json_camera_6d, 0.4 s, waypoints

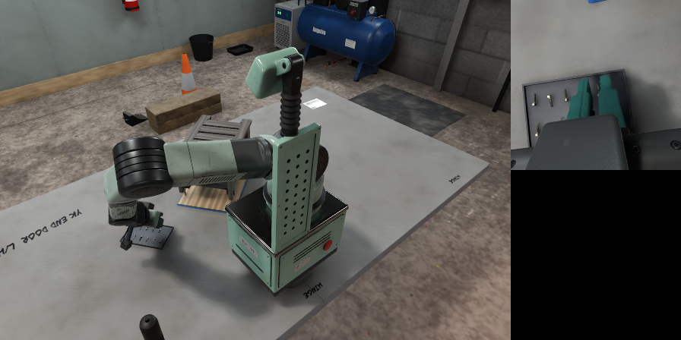R -321 170 1150, 14 28 95, 98 12 -18, 12. Camera 1644, -2 -79 -61
{"arm": {"position": [-0.321, 0.170, 1.150], "rotation": [0.162, -0.952, 0.258, 0.976, 0.116, -0.183], "gripper": 0.012}}

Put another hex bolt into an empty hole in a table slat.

{"arm": {"position": [-0.322, 0.195, 1.164], "rotation": [0.126, -0.992, 0.001, 0.974, 0.124, -0.192], "gripper": 0.012}}
